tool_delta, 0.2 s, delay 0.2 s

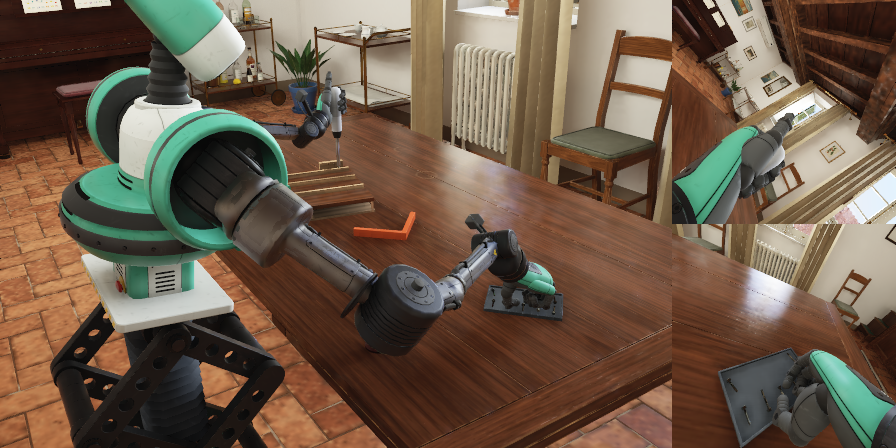R 334 696 1107, -6 97 24, 95 -2 31, 2, tips 17 35 106, 18 60 108, 6 43 75, -10 40 67, -21 39 60. L 28 430 1855, 90 -26 34, 38 10 -92, 0, tips 68 -94 79, 21 -36 78, 5 -29 67, -11 -27 63, -27 -33 69. Base. Camera 706, -2 41 91, 100 4 0

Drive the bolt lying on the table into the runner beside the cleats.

R500500500t500499500i500499500m500500499r500501500l500499499 L500501500500499500500t496499502i501499495m500498493r500498496l500500497 B500500500
